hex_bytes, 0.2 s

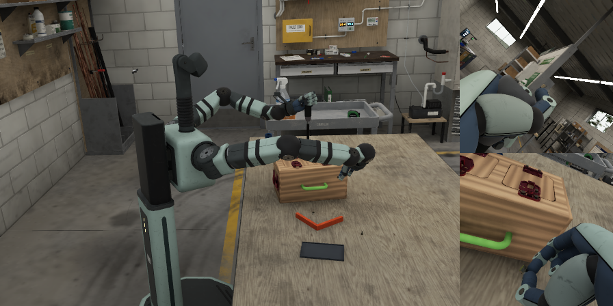R 398 743 1673, -44 89 14, 29 0 96, 0, tips 15 30 90, 16 41 91, 6 38 53, -8 36 47. L 334 469 1907, 35 -31 -89, -88 22 -42, 0, tips 33 -54 86, 17 -30 64, 5 -28 61, -8 -26 55. Base. Camera 892, -2 34 94, 100 5 0

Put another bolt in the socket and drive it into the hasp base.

8348087047809AB8E8FFF8008008008008008008008008008008008008498C39A17728167E4FFF800800800800800800800800800800800800800800800
